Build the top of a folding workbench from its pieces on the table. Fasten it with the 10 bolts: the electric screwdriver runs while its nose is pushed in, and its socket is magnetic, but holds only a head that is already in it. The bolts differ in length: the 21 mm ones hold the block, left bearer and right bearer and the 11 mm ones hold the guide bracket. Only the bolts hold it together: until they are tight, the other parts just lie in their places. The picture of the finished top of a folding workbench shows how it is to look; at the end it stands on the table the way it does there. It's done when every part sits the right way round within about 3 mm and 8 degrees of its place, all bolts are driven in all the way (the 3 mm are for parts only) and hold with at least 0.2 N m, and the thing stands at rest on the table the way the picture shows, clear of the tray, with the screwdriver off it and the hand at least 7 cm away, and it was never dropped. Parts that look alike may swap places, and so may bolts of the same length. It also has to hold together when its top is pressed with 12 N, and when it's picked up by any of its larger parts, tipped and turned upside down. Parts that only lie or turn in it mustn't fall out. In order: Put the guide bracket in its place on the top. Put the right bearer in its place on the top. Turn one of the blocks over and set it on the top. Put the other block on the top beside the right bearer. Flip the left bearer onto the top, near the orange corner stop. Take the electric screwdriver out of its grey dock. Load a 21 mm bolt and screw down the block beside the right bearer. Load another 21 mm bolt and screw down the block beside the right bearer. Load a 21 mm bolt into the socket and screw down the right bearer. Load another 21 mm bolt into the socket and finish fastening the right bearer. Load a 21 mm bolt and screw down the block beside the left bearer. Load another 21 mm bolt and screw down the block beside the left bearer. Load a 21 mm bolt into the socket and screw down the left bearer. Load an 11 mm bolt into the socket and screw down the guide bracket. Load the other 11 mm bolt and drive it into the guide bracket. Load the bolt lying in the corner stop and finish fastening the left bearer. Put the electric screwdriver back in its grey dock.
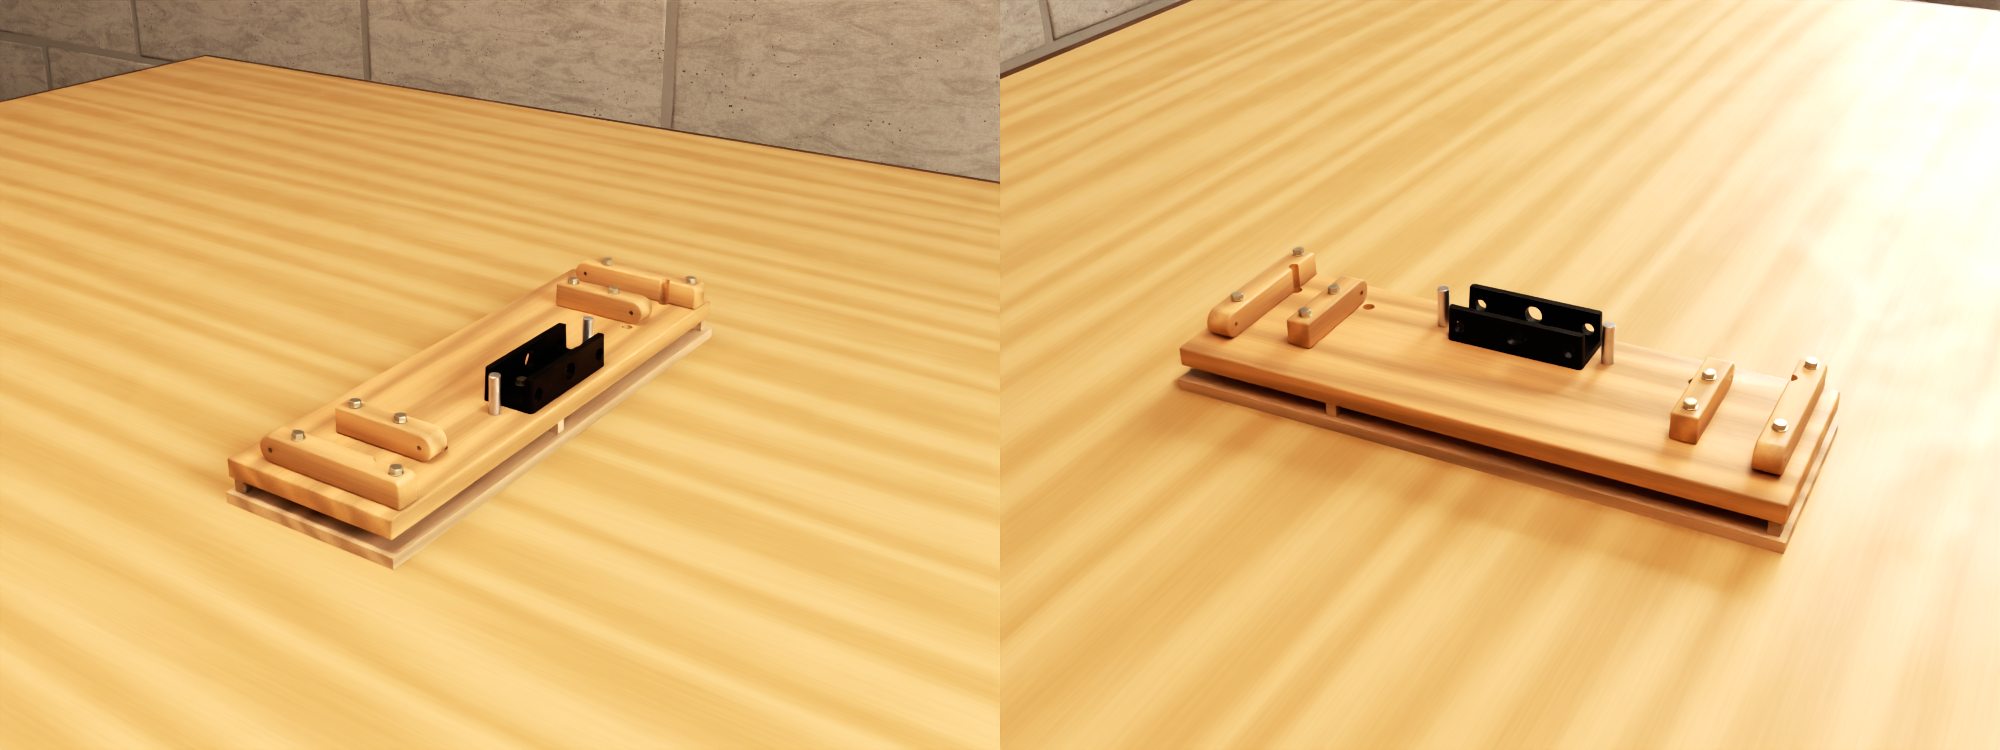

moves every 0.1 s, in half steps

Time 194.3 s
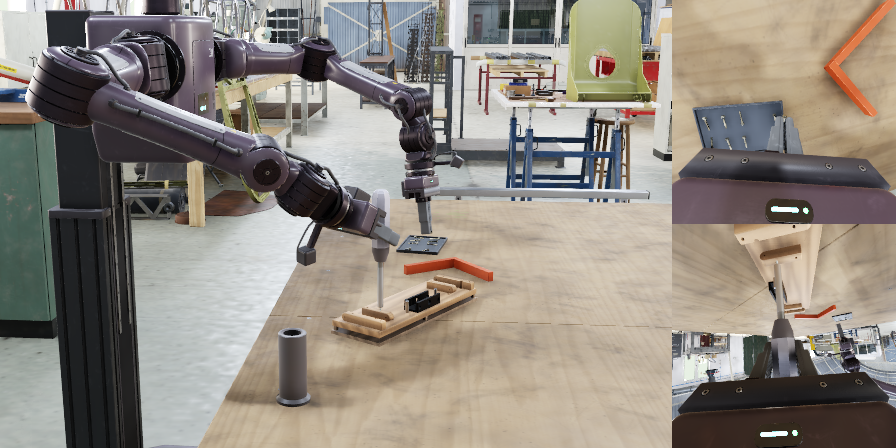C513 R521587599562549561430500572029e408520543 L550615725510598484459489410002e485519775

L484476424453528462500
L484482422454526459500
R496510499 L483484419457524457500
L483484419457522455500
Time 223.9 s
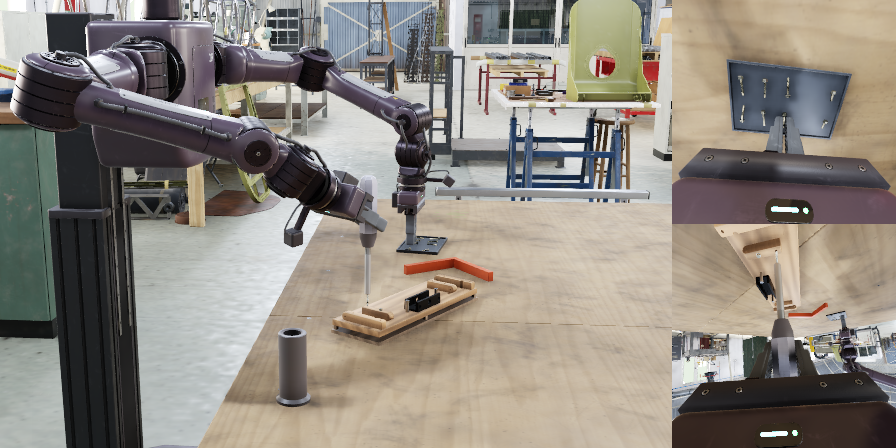C513 R516582604561551560430500572029e403522544 L543626745500600500475500403004e483525776

R497500501
R497500501
hold
R497498503
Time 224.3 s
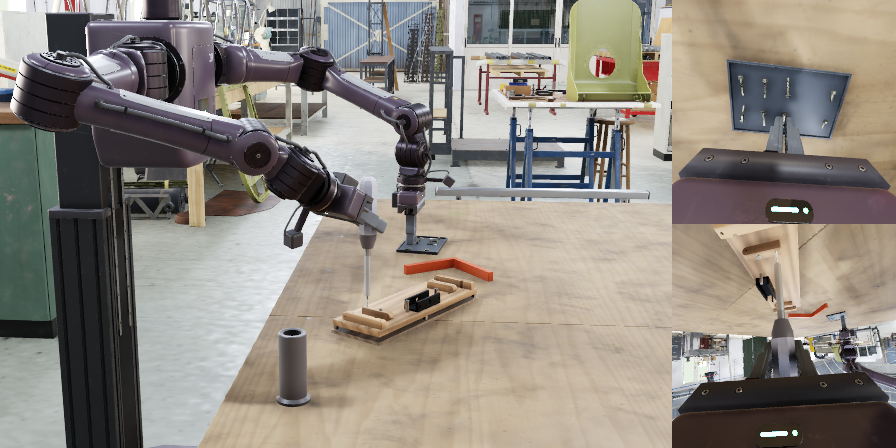C513 R516583604561551560430500572029e403522544 L543626745500600500475500403004e483525776

R497500503
R497502501
hold
hold
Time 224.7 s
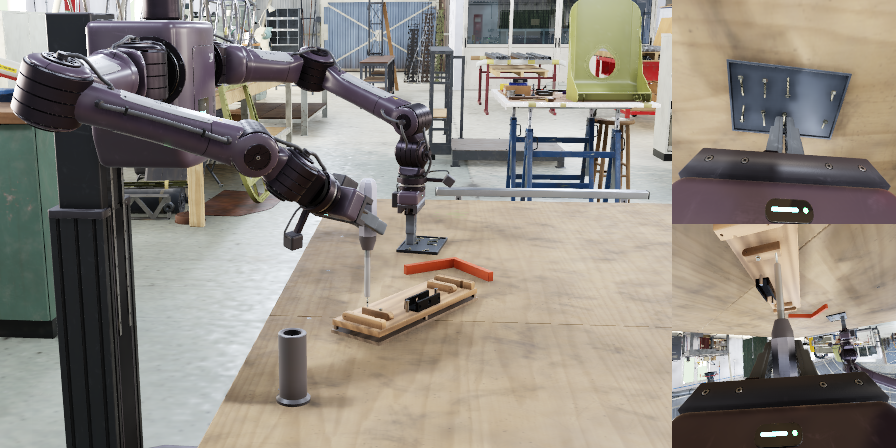C513 R516583604561551560430500572029e403522544 L543626745500600500475500403004e483525776

hold
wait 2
R497502501 L502502501
R497510501499500502500 L504502499
R497514501 L506502500
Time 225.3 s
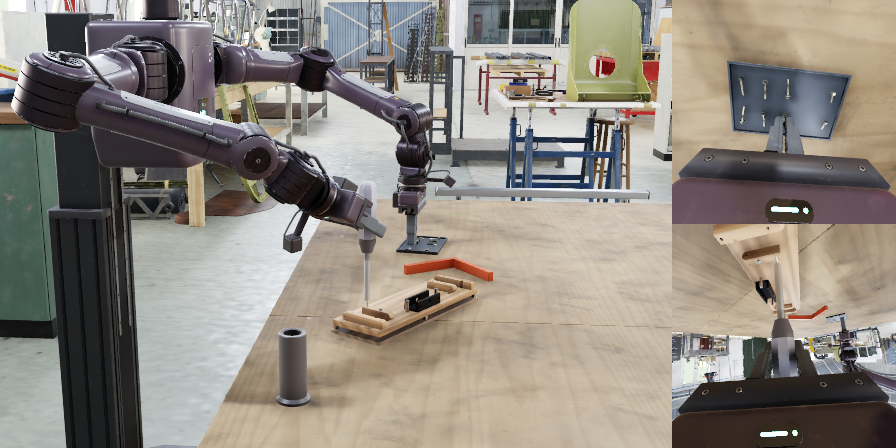C513 R515584604561552560430500572029e403522543 L543626745500600500475500403003e484525776

R497514501 L506502500500500500495
R496512501
R492512500
R492514500499500502500
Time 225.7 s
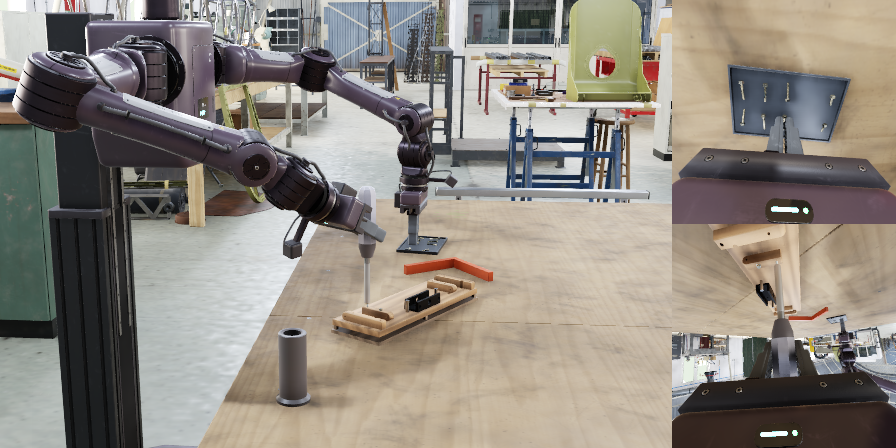C513 R515587604562551560430501572029e404522543 L544626745500600500475500403002e484525775

hold
hold
hold
hold
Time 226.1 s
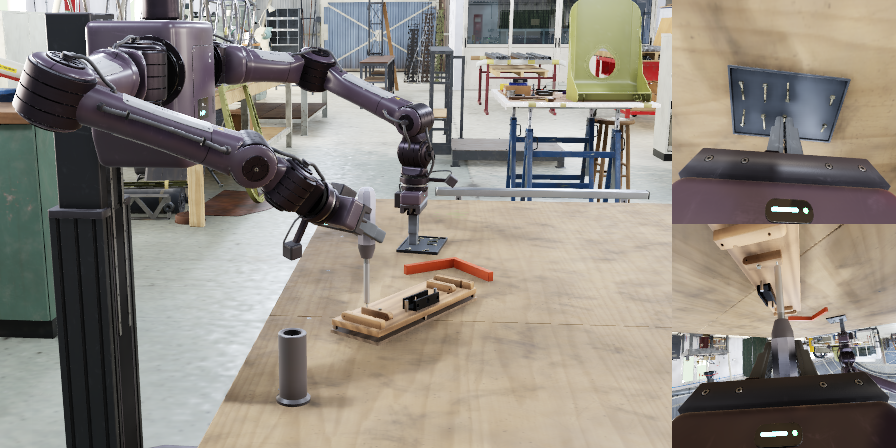C513 R515587604562551560430501571029e404522543 L544626745500600500475500403002e484525775

hold
hold
hold
hold
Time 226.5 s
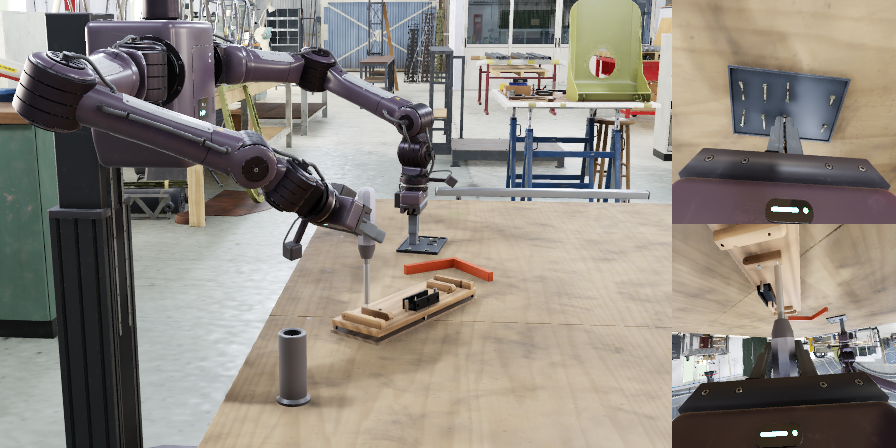C513 R515587604562551560430501571029e404522543 L544626745500600500475500403002e484525775

hold
hold
hold
hold
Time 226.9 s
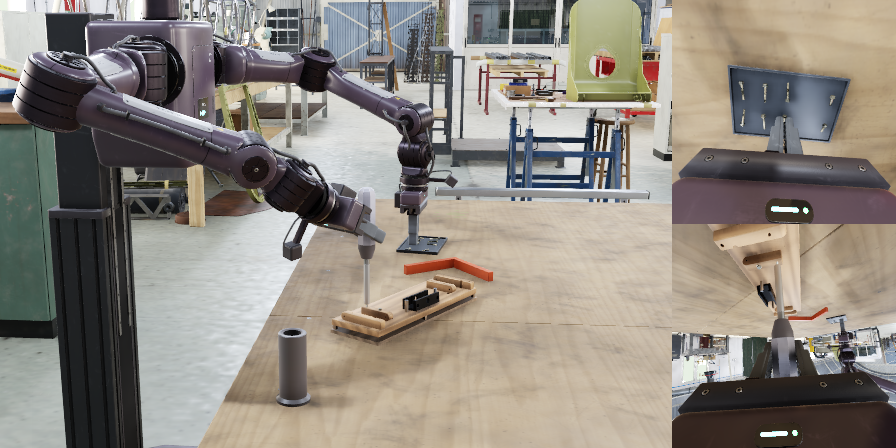C513 R515587604562551560430501571029e404522543 L544626745500600500475500403002e484525775

hold
hold
hold
hold
